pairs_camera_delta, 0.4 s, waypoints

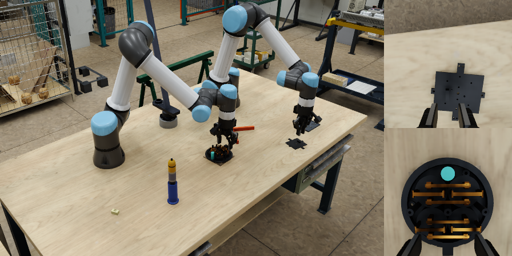R 157 73 1810, -2 85 52, -67 -40 63, 64. L 545 11 1884, -1 85 52, -80 31 -51, 26. Camera 1067, 0 -85 -52

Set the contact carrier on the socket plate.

R: grip=-1
